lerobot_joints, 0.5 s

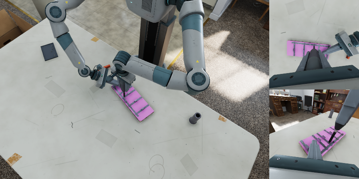R joints 79 12 -132 81 2 38 -126, 462 111 32, -44 75 -49, 86 51 1, 0. L joints 72 40 -82 118 -104 93 -104, 512 173 146, -1 0 -100, 0 -100 0, 37. Torso joints 747. Base. Camera 890 502 1056, -39 -26 -88, -60 80 3
{"right_j1.pos": 79.0, "right_j2.pos": 12.2, "right_j3.pos": -131.6, "right_j4.pos": 80.9, "right_j5.pos": 1.9, "right_j6.pos": 37.9, "right_j7.pos": -126.4, "right_grip.pos": 0, "left_j1.pos": 71.7, "left_j2.pos": 40.4, "left_j3.pos": -82.1, "left_j4.pos": 118.2, "left_j5.pos": -103.8, "left_j6.pos": 93.1, "left_j7.pos": -103.7, "left_grip.pos": 29, "t1.pos": 747.1, "forward.pos": 0.0, "left.pos": 0.0, "turn_left.pos": 0.0}

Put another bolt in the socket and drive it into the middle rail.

{"right_j1.pos": 79.2, "right_j2.pos": 12.0, "right_j3.pos": -132.0, "right_j4.pos": 81.2, "right_j5.pos": 1.7, "right_j6.pos": 37.1, "right_j7.pos": -126.1, "right_grip.pos": 0, "left_j1.pos": 71.3, "left_j2.pos": 40.4, "left_j3.pos": -82.3, "left_j4.pos": 117.9, "left_j5.pos": -104.4, "left_j6.pos": 92.7, "left_j7.pos": -103.9, "left_grip.pos": 0, "t1.pos": 746.6, "forward.pos": 0.0, "left.pos": 0.1, "turn_left.pos": 0.0}
